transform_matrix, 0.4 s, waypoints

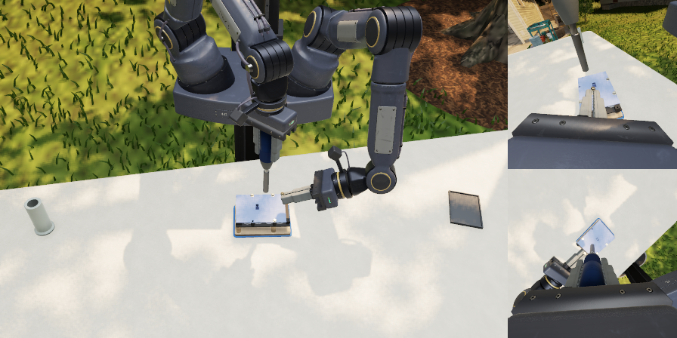R 476 50 244, 0 0 -100, -58 -82 0, 32. L 472 100 94, -1 -92 -39, -96 12 -26, 3. Base. Camera 1233 56 920, -72 -3 -69, -5 100 0
right matrix: 0.818 -0.575 -0.002 0.476 -0.575 -0.818 0.002 0.050 -0.003 0.000 -1.000 0.244; gripper: 0.032
left matrix: -0.291 -0.957 -0.009 0.472 -0.376 0.123 -0.919 0.100 0.880 -0.264 -0.395 0.094; gripper: 0.003
base: 0.000 0.000 0.000

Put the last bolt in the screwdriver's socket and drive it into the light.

right matrix: 0.818 -0.575 -0.003 0.476 -0.575 -0.818 0.002 0.050 -0.003 0.000 -1.000 0.244; gripper: 0.000
left matrix: -0.007 -1.000 -0.002 0.471 -0.281 0.004 -0.960 0.068 0.960 -0.006 -0.281 0.079; gripper: 0.000
